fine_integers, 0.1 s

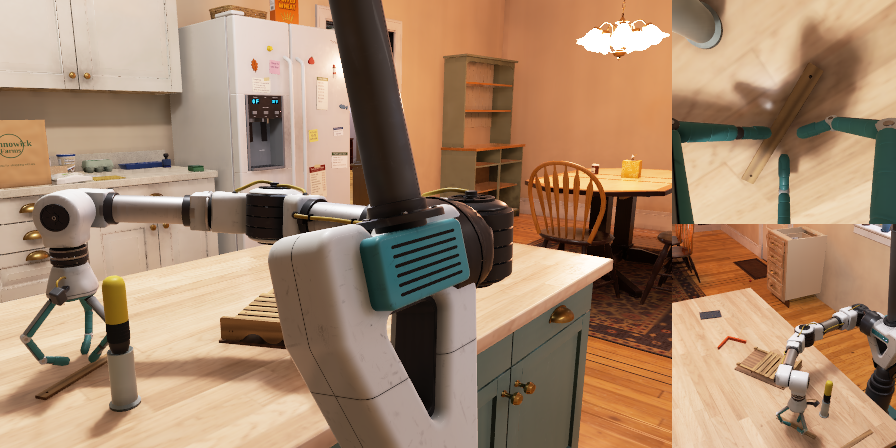R 702 112 1, 0 0 -100, 90 45 0, 38, tips 0 -25 168, 22 13 167, -22 13 167. Base. Camera -247 407 446, 69 -70 -20, -71 -70 -1
70229,11232,70,16516,26674,16,3759,0,-2504,16772,2197,1256,16731,-2178,1273,16745,0,0,0

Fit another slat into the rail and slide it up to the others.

70047,11146,-444,16515,26677,17,3756,0,-2422,16761,2208,1254,16722,-2184,1283,16736,0,-5,0
